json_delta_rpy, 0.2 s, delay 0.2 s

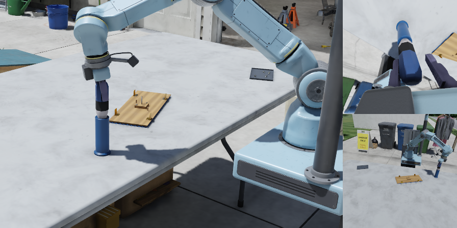R 487 402 178, -9 -14 -99, 83 -55 0, 50. Base. Camera -467 1405 680, 55 -75 -37, -80 -60 4

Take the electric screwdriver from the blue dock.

{"arm": {"position": {"x": 0.6, "y": 0.1, "z": 0.1}}}
